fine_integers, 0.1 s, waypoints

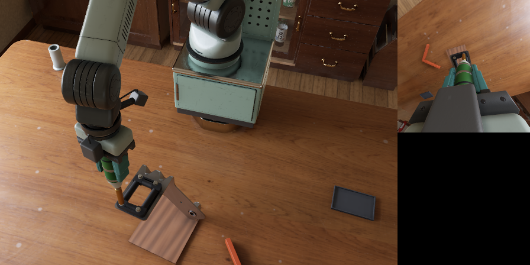R 517 -112 336, 2 0 -100, -27 -96 0, 38. Camera 923 170 1002, -62 -16 -77, -26 96 1
51690,-11230,33559,31096,-4268,257,3755

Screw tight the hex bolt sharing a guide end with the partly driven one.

51622,-11234,33381,31076,-4269,75,2756
